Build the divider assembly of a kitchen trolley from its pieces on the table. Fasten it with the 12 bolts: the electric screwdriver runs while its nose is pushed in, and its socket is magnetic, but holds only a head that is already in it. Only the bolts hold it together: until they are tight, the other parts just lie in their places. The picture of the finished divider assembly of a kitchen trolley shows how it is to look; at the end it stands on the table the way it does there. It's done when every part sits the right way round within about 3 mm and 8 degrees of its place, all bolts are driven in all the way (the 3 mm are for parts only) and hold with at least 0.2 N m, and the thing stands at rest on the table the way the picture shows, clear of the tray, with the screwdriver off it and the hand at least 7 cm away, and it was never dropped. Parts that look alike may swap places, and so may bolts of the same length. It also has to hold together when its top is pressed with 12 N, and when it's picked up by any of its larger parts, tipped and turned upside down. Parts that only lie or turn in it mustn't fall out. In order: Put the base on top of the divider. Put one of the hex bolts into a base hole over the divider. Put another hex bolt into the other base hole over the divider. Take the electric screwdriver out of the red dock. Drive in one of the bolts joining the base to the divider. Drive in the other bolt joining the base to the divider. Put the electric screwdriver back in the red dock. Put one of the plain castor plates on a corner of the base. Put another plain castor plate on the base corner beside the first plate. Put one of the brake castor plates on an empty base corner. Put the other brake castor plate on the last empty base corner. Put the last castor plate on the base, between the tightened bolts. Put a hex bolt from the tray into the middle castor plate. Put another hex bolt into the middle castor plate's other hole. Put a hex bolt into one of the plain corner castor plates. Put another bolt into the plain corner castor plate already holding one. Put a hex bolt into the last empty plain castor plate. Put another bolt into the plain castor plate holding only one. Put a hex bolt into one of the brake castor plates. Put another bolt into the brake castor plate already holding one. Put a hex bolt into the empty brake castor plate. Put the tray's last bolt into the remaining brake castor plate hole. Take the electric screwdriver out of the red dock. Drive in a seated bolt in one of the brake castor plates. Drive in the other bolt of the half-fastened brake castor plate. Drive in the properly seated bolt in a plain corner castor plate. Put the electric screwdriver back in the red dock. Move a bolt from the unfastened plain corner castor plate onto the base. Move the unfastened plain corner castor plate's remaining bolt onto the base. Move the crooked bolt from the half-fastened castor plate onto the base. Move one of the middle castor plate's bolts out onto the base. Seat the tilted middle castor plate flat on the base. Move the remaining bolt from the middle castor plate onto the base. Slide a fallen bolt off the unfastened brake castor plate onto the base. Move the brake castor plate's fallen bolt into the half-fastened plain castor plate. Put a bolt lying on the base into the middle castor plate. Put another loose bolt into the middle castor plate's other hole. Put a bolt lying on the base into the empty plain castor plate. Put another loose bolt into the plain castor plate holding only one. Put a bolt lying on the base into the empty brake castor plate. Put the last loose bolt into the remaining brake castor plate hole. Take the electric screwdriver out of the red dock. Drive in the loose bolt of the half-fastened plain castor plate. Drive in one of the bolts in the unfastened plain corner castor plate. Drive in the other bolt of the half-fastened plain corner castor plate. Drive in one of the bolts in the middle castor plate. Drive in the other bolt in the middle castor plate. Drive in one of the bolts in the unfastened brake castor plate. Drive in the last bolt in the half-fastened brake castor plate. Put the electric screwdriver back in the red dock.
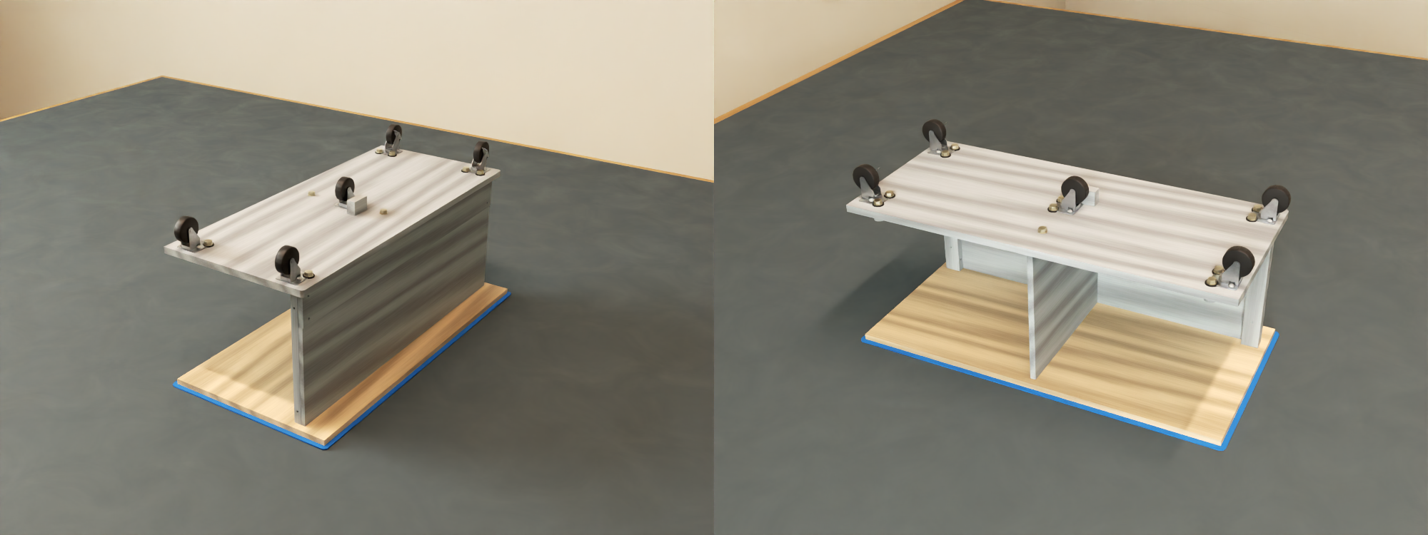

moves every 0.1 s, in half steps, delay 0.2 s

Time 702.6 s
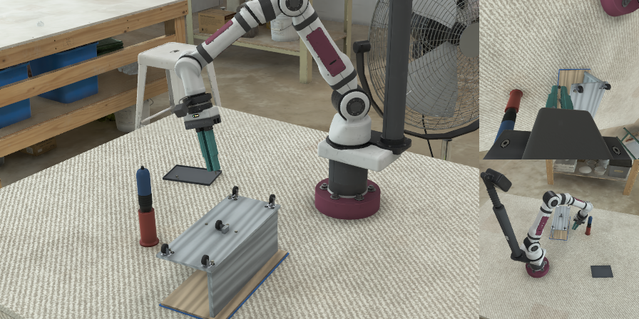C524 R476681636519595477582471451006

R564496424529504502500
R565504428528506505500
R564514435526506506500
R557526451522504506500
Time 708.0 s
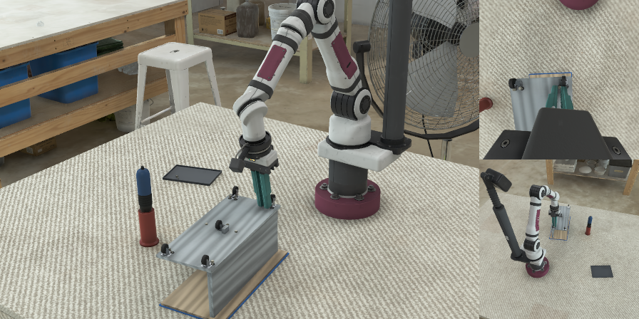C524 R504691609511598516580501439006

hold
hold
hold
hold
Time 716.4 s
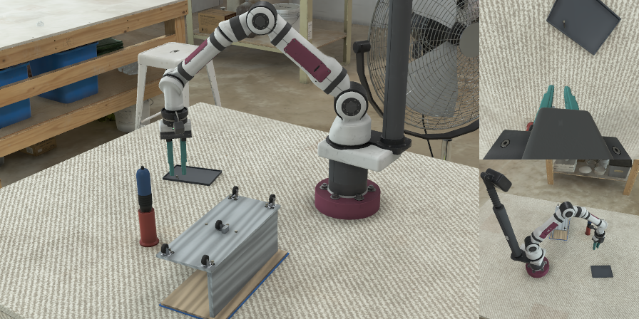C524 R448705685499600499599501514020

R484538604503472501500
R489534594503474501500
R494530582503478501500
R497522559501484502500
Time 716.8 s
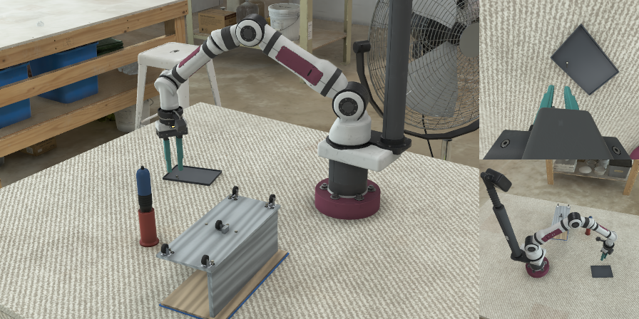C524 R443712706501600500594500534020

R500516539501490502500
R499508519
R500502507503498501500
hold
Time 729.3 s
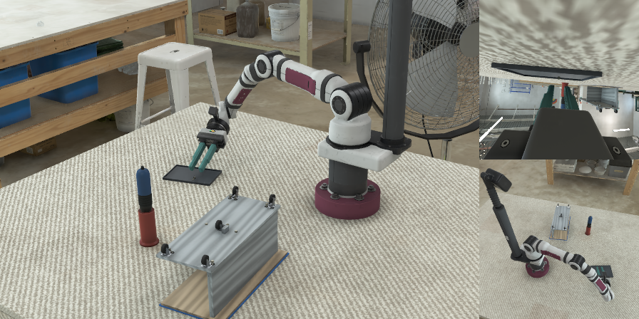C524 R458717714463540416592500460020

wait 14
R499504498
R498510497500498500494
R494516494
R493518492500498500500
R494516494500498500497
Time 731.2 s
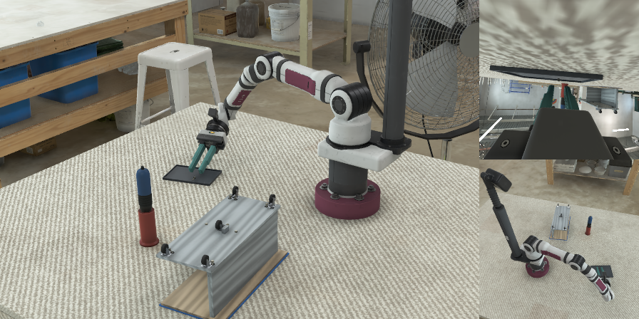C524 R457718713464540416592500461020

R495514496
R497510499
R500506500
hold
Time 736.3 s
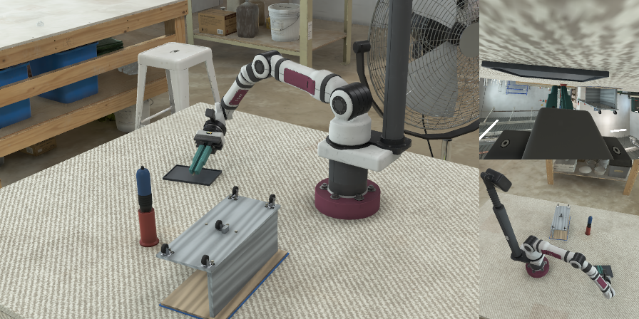C524 R456716710467542415593499464006

R513464410527468480500
R517464405529468479500
R521462405530470480500
R522458406530472485500
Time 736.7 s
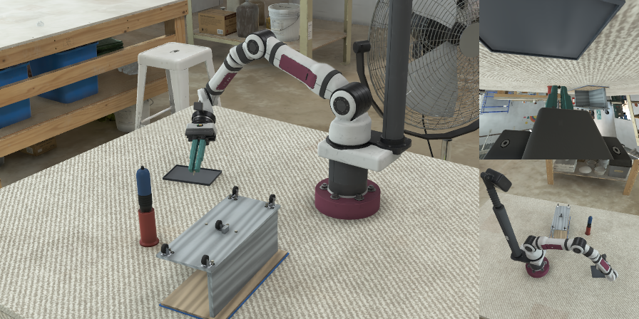C524 R458709694488558420598491480006

R524458410530474487500
R527458411531474489500
R531458413532476491500
R533458414532478491500
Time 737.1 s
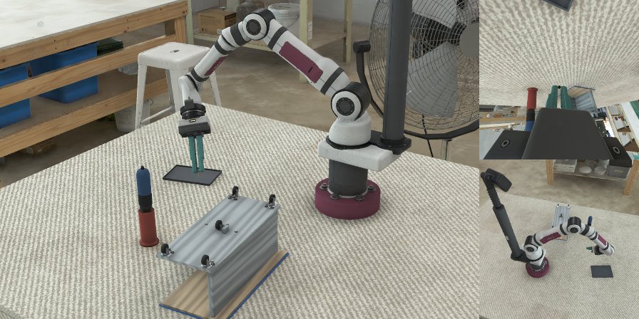C524 R463700675510576435599484496006

R538460414531480494500
R541462414530480499500
R543464415529480502500
R545462418529482502500
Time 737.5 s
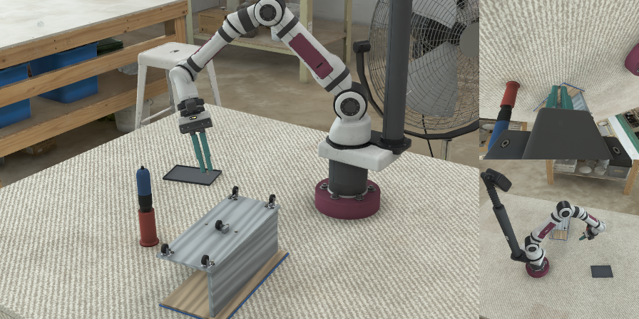C524 R470692657522588458597479506006

R546460420529482506500
R549460421527482510500
R552466422525482511500
R553470421524484514500
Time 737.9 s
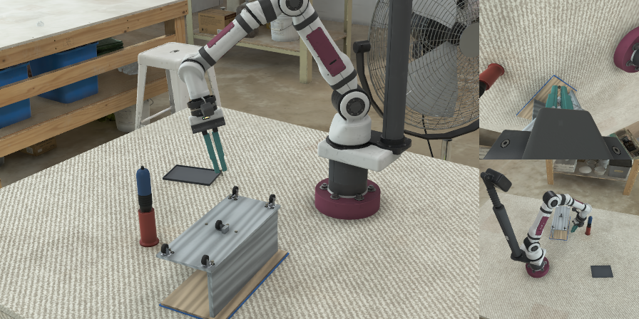C524 R480684640522596482597480515006

R558478420523484517500
R563490422522484518500
R564504426519482517500
R561514430517482518500
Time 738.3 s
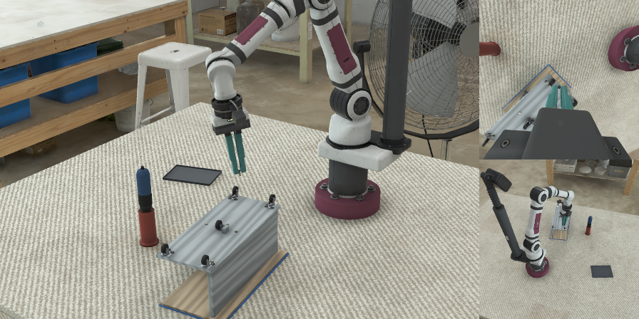C524 R492677624512599503596488524006

R554526441513486515500
R544534456510488513500
R529538474505492509500
R515536489502496503500
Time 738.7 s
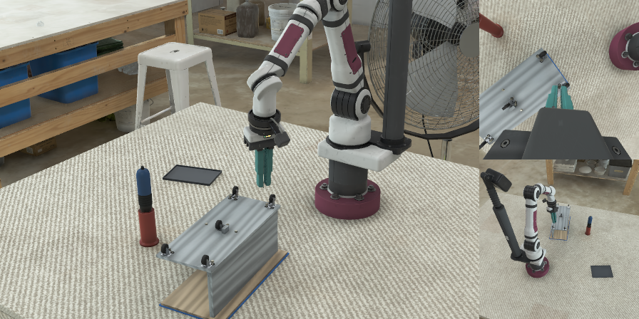C524 R504680610497598517594497534006

R506528499500498500500
R501518502
R500510500
R500504500
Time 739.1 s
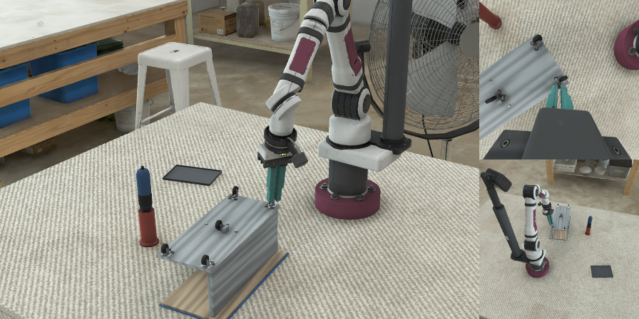C524 R508687607492598520593500538006

hold
hold
hold
hold
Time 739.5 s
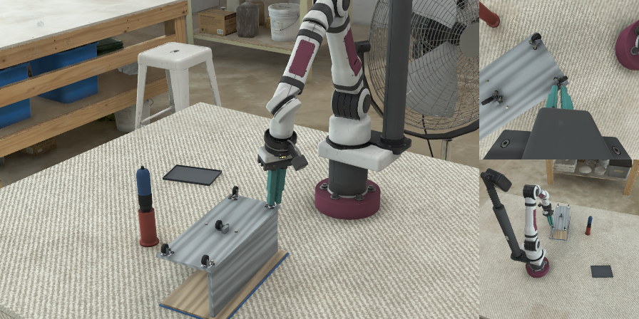C524 R508688607492598520593500538006

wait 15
R498504501
R499506503
R499506503
R499506503
R500506500
R500506500
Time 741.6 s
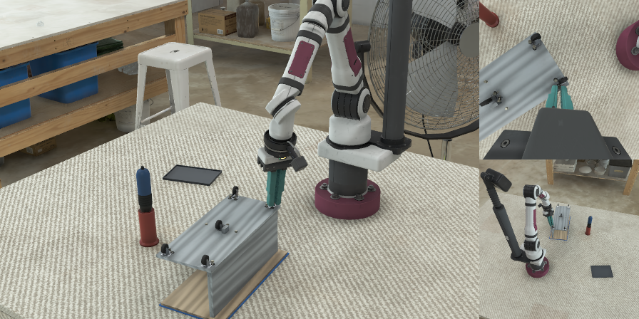C524 R508689607492598520593500538006

R500504500
hold
hold
hold
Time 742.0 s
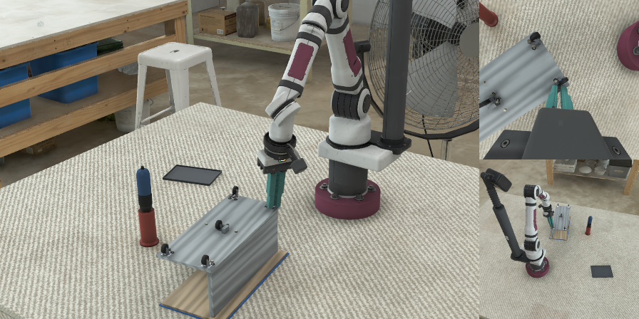C524 R508691607492598520593500538006

hold
hold
hold
hold
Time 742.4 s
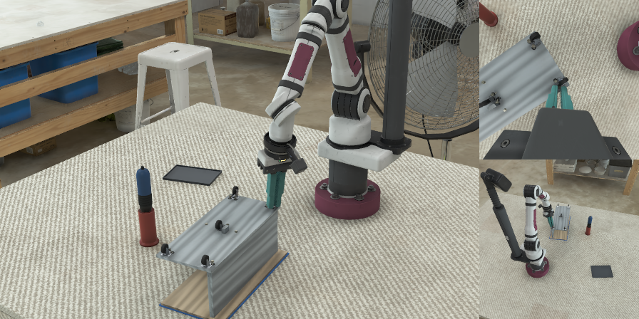C524 R508691607492598520593500538006

R502502499
R503502501
R503502501
R500504500
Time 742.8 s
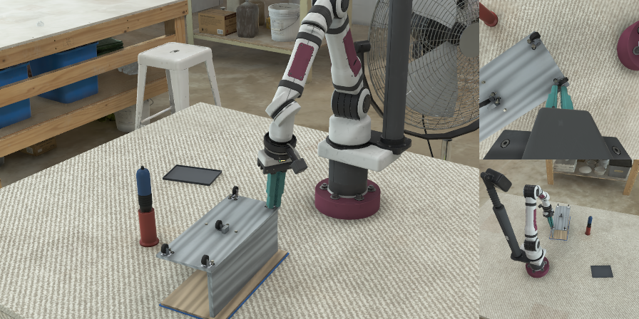C524 R508691607492598520593500538006

R500504500
R500504500
hold
R500502500
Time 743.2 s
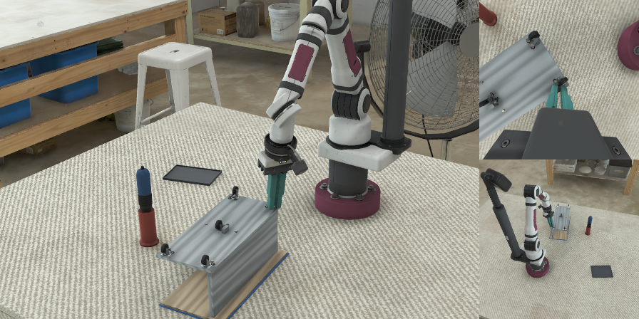C524 R508691607492598520593500538006

hold
hold
hold
hold
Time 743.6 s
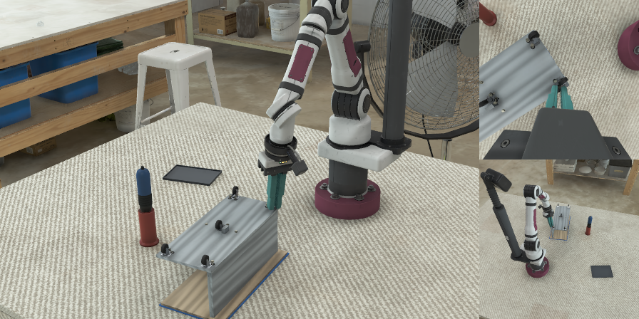C524 R508692607492598520593500538006

hold
hold
hold
hold
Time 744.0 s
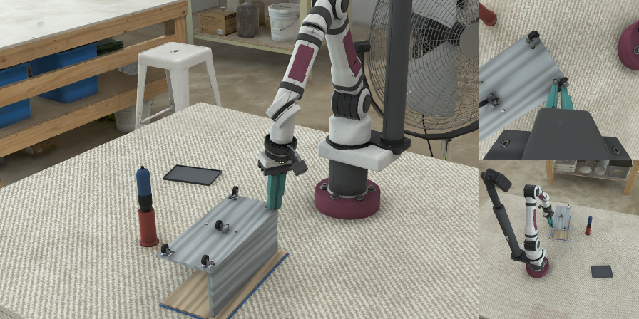C524 R508692607492598520593500538006

hold
R499502498
R499502498500504500500
R497502499500508500500
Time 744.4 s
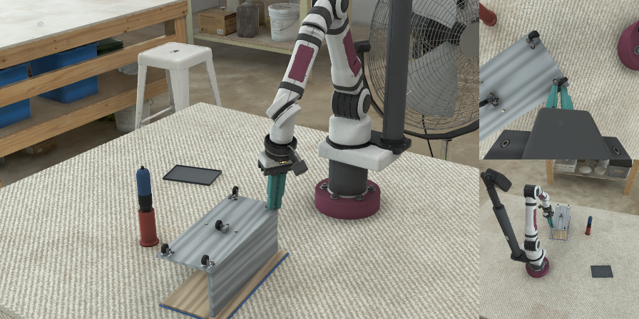C524 R508692607492598520593500538006

R497502502500512500500
R497502502500516500500
R498502501498520501500
R498502501498520501500
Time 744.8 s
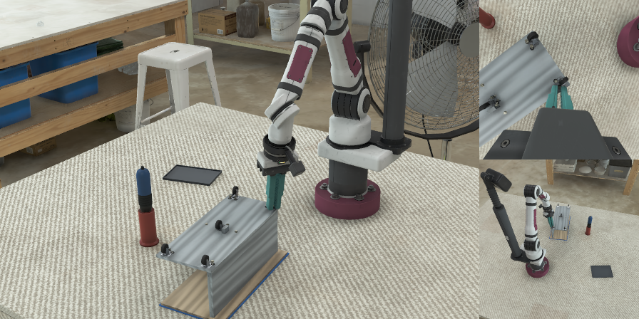C524 R508692607493598520594500533006

R498502501501518502500
R498502501501516502500
R498502501500512500500
hold
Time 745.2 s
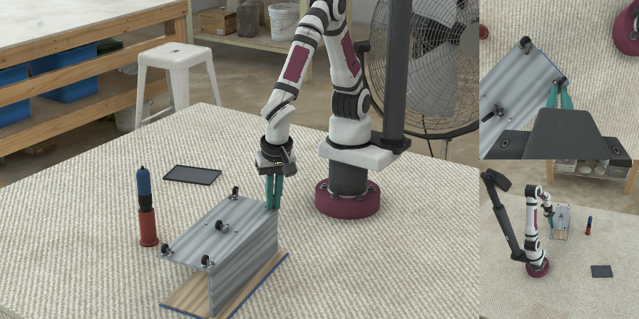C524 R508692607496598520598500519006

hold
hold
hold
hold
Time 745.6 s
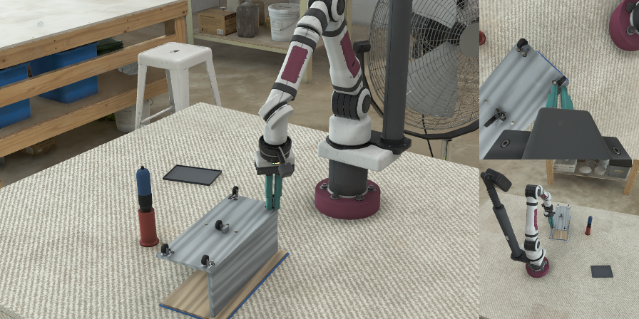C524 R508692607497598521599500514006

hold
hold
hold
hold
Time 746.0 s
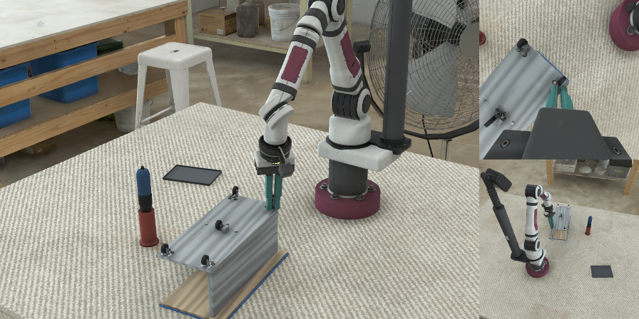C524 R508692607497598521599500514006

hold
hold
hold
hold
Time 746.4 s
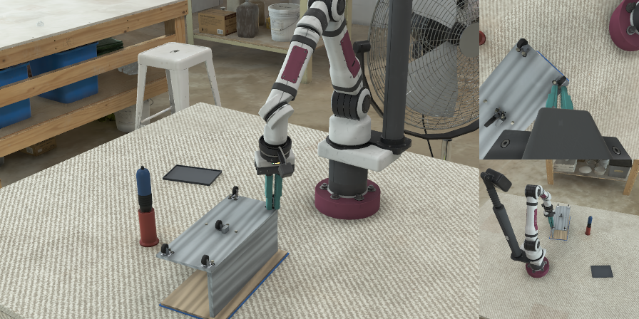C524 R508692607497598521599500514006

hold
hold
hold
hold
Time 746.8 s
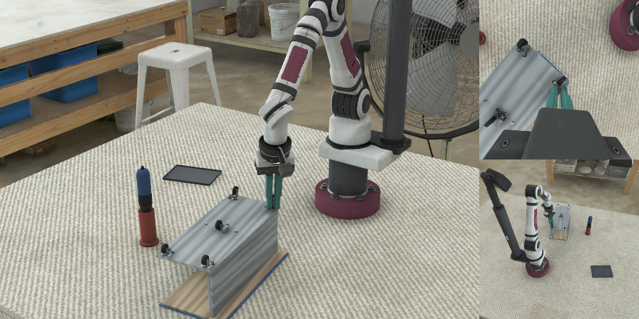C524 R508692607497598521599500514006

hold
hold
hold
hold
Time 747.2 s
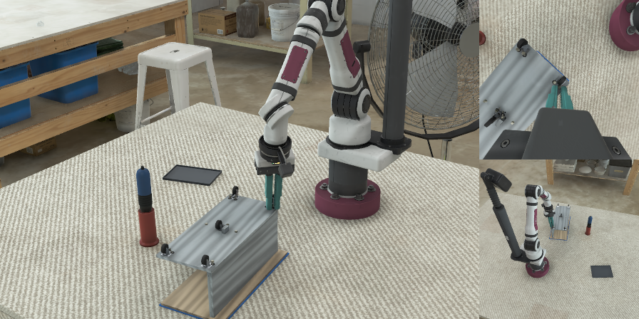C524 R508692607497598521599500514006

hold
hold
hold
hold
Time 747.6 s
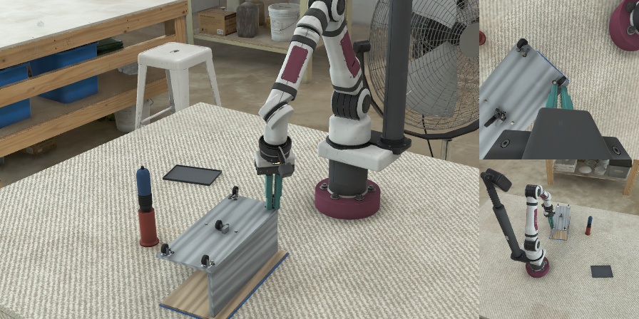C524 R508692607497598521599500514006

hold
hold
hold
hold
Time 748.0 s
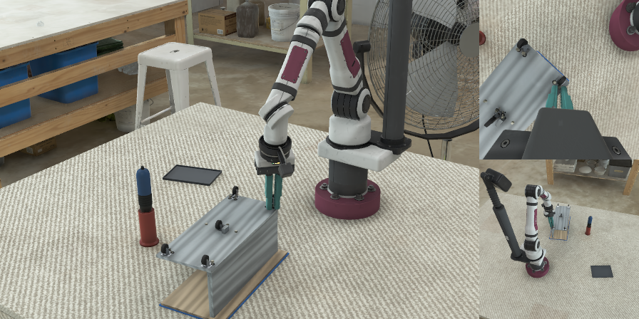C524 R508692607497598521599500514006

hold
hold
hold
hold
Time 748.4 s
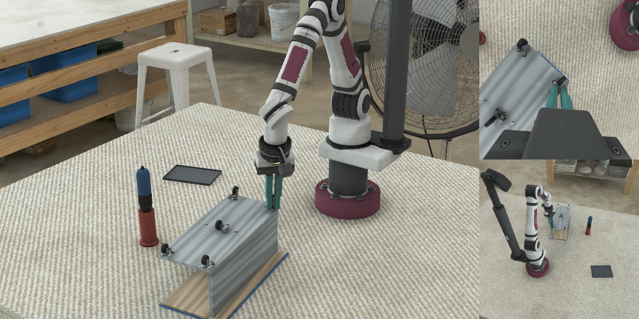C524 R508692607497598521599500514006

hold
hold
hold
hold
hold
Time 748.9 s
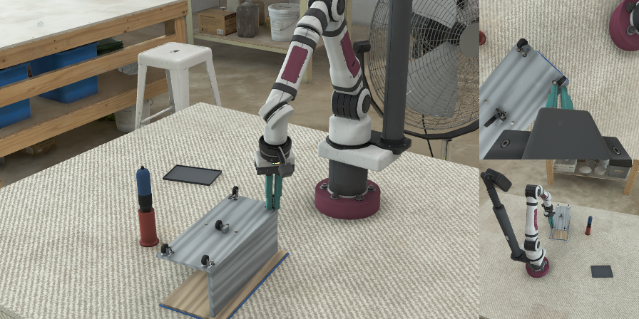C524 R508692607497598521599500514006

hold
hold
R500502500501498502505
R500502500501498502504
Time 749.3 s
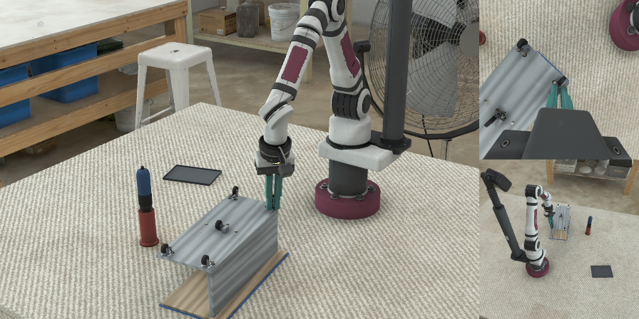C524 R508692607497598521599500514006

R500502500500500500500
R500498500
R500494500
R498484497
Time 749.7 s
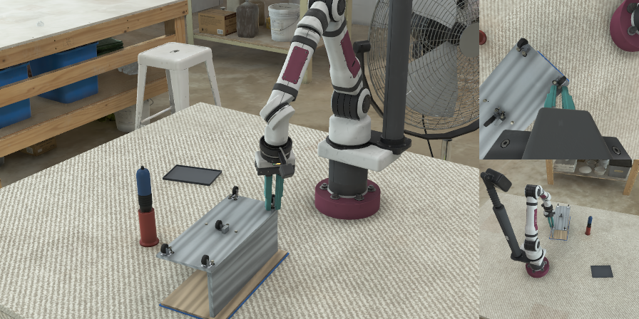C524 R508692607496598521599501515010

R499472494500498500540
R490462494498492501540
R477456497498482501540
R455460503496468500540
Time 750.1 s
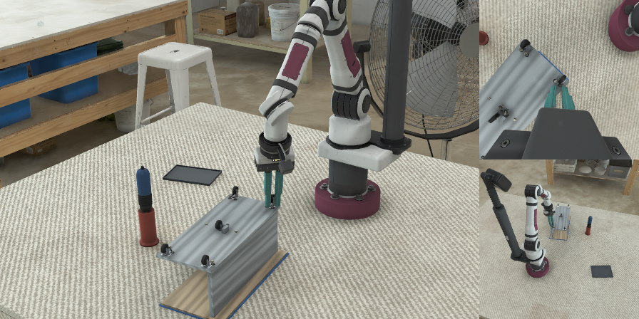C524 R508689607497598521599500515010

R434466510497452502530
R416476518496440505500
R406486524498434508500
R401494532499432510500
